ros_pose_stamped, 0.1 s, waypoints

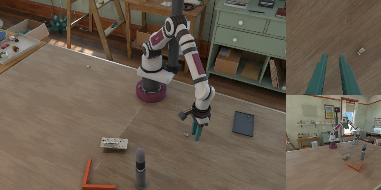R 276 336 868, 0 -2 -100, -73 -68 1, 23. Camera 989 458 1718, -66 -34 -67, -45 89 -1
pose: {position: {x: 0.2756, y: 0.3358, z: 0.8685}, orientation: {x: 0.918, y: -0.397, z: 0.004, w: 0.007}}
gripper: {position: 0.0229}

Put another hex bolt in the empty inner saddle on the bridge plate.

pose: {position: {x: 0.2196, y: 0.3889, z: 0.8618}, orientation: {x: 0.923, y: -0.384, z: -0.002, w: 0.003}}
